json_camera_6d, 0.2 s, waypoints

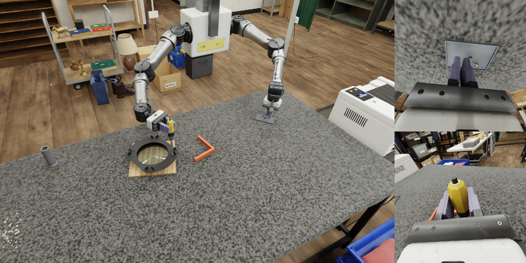R -124 -20 1142, 83 41 -37, -55 54 -64, 30. L 440 -109 1509, 0 77 64, -88 -30 36, 6. Base. Camera 942, 0 -76 -65
{"right": {"position": [-0.124, -0.020, 1.142], "rotation": [0.064, -0.736, -0.674, -0.554, 0.536, -0.637], "gripper": 0.030}, "left": {"position": [0.440, -0.109, 1.509], "rotation": [-0.472, 0.569, -0.674, -0.882, -0.301, 0.363], "gripper": 0.006}, "base": [0.000, 0.000, 0.000]}

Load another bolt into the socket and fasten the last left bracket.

{"right": {"position": [-0.124, -0.019, 1.144], "rotation": [0.063, -0.737, -0.674, -0.554, 0.536, -0.637], "gripper": 0.000}, "left": {"position": [0.440, -0.109, 1.509], "rotation": [-0.472, 0.569, -0.674, -0.882, -0.301, 0.363], "gripper": 0.008}, "base": [0.000, 0.000, 0.000]}
